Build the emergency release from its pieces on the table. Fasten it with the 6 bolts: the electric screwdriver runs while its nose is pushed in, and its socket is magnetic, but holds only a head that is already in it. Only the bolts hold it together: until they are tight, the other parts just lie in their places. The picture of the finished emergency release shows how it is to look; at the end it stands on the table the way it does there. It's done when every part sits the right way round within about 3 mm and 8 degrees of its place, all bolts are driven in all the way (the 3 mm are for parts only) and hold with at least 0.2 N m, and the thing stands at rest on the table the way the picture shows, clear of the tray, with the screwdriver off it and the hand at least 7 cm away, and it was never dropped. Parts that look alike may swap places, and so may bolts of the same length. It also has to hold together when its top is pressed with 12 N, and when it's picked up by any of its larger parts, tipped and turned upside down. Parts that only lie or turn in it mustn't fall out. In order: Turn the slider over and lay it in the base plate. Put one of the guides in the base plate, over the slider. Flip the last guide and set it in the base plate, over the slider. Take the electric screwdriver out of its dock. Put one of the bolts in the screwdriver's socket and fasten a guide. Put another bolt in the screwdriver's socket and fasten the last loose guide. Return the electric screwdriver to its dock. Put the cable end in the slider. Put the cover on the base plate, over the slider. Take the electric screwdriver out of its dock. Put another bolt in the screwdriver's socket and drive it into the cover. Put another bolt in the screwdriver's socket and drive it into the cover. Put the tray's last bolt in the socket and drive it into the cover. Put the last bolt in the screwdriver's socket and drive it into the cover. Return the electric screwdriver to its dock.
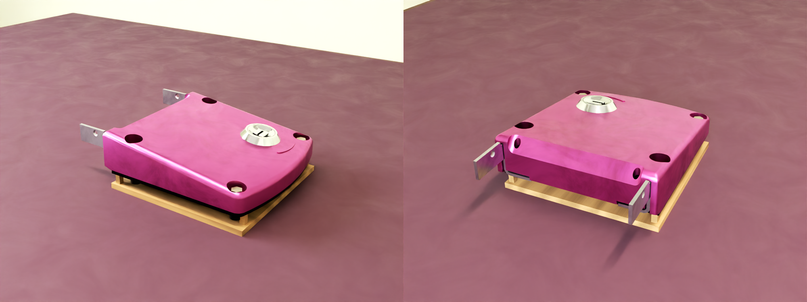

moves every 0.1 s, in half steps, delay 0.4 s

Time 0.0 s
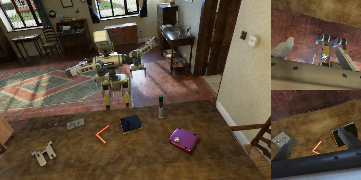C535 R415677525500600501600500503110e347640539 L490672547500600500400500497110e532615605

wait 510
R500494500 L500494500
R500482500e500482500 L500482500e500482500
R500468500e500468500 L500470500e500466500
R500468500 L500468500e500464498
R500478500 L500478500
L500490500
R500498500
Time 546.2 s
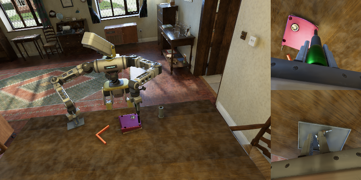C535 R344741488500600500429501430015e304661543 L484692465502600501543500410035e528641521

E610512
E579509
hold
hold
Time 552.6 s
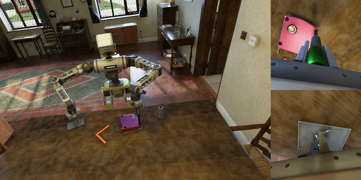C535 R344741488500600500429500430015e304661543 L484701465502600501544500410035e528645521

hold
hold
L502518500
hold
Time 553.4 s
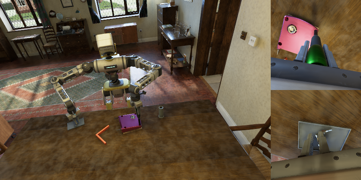C535 R344741488500600500429500430015e304661543 L484702464502600501544500410035e528645520

L502516502
L502516500
L502516500
L502518500
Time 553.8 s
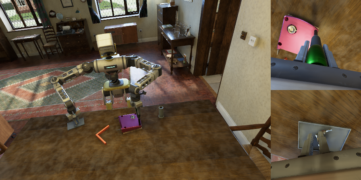C535 R344741488500600500429501430015e304661543 L484702464502600501544500410035e528645521

hold
L502516502
L502518502
hold
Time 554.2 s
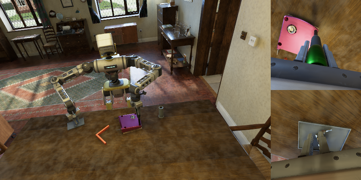C535 R344741488500600500429500430015e304661543 L484702464502600501544500410034e528646521

hold
hold
hold
hold
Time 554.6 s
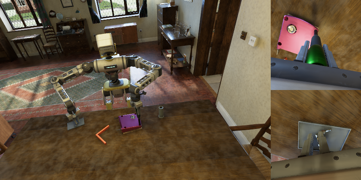C535 R344740488500600500429500430015e304661543 L484702464502600501544500410034e528646521

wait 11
R501508496 L504506503
R499518494 L504492503
R499522494 L504472503
R498520498 L502454502
R498516500 L500444502
R497520504 L496456499
L496476497
R497520504
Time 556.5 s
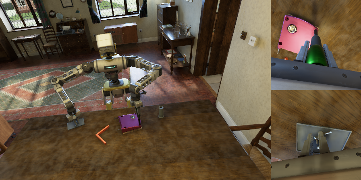C535 R344744487500600501429501430015e305663542 L484700464501600501543500410034e528645521

hold
hold
hold
R497520504502500498496
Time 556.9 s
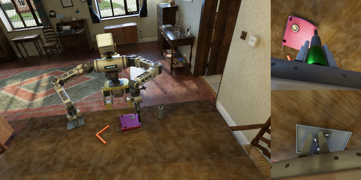C535 R344744487500600499429499430014e305663542 L484691465502600501544500410034e527641521

hold
R497520504502500498497
R497520504
R500504500500500498497 L500496500
R502498500
hold
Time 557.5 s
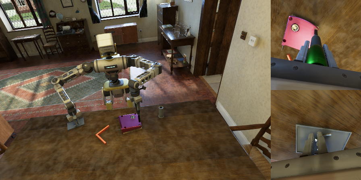C535 R344744487500600499429499430009e305663542 L484691465502600501543500410034e527641521

hold
hold
hold
hold
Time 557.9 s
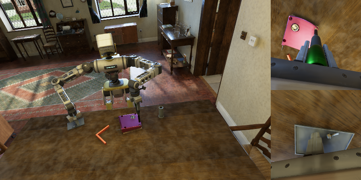C535 R343746487500600500429501430000e305664542 L484691465502600501544500410034e527641521

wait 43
E490499
E466496
E432492
E400488
E377486
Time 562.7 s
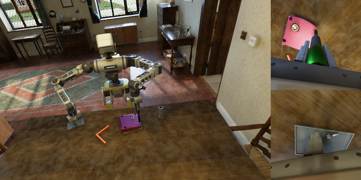C535 R343746487501600500429501430000e305664542 L484691465502600501543500410034e527641521

E368485
E376486
E400488
E436492
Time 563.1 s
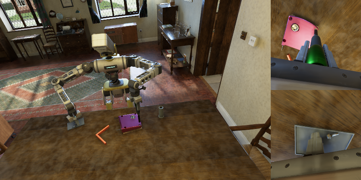C535 R343746487501600500429501430000e305664542 L484691465502600501543500410034e527641521

hold
hold
hold
hold
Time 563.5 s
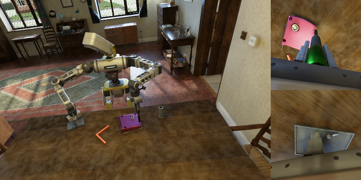C535 R343746487501600500429501430000e305664542 L484691465502600501543500410034e527641521

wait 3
R501488502
R500472503500500500514
R500464506500494500513
R499464508501486502500
